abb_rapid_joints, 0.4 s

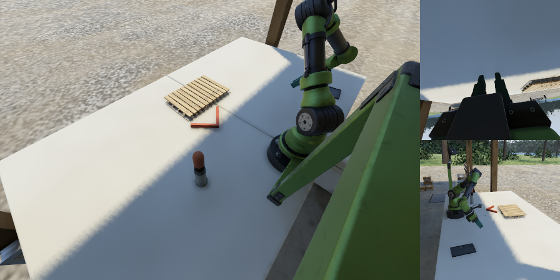R joints 37 49 -62 109 52 96 15, 172 -392 832, 56 3 -83, -4 100 1, 23. Camera 29 445 1297, 40 -44 -80, -74 -67 0
MoveAbsJ [36.5,49.0,-62.2,109.4,52.1,95.9,14.7], vmax, fine, tool0;
g_MoveTo 23.3;

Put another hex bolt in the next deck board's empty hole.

MoveAbsJ [38.9,51.9,-64.8,112.9,64.2,96.0,19.5], vmax, fine, tool0;
